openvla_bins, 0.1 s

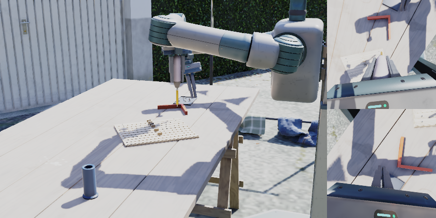R 157 -68 2150, 20 98 -2, -98 20 -8, 5. L 61 -134 1886, 2 96 29, 98 -8 20, 35. Base. Camera 618, -2 -96 -29

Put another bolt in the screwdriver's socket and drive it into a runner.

126 125 146 151 134 136 15 113 134 120 128 123 125 0 128 128 128
